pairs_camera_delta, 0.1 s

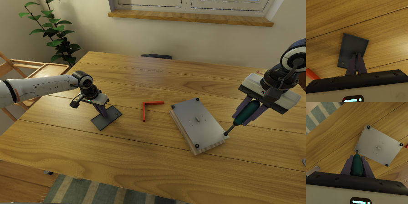R 335 63 479, 0 65 76, -61 -60 51, 31. L -278 66 710, 2 59 80, -95 -24 20, 7. Base. Camera 1361, 0 -65 -76

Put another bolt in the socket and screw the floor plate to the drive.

R: position x=+2 y=+2 z=+1 rotation rx=-0.3 ry=-0.2 rz=+0.2 grip=-30 | L: position x=+0 y=+3 z=+3 rotation rx=+0.1 ry=+0.1 rz=+0.0 grip=-7
